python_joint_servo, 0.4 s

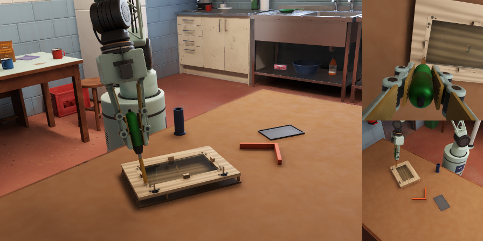R joints 105 25 118 16 25 -32, -107 -689 166, 7 -23 -97, 100 7 5, 31. Torso joints 5. Base. Camera -252 -1659 574, 26 90 -35, 95 -29 -5
arm.servo_j([1.828, 0.432, 2.068, 0.284, 0.443, -0.563])
arm.gripper.move(0.031)
torso.move(0.005)
base.move(0.000, 0.000, 0.000)

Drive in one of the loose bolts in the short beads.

arm.servo_j([1.822, 0.438, 2.054, 0.256, 0.461, -0.532])
arm.gripper.move(0.020)
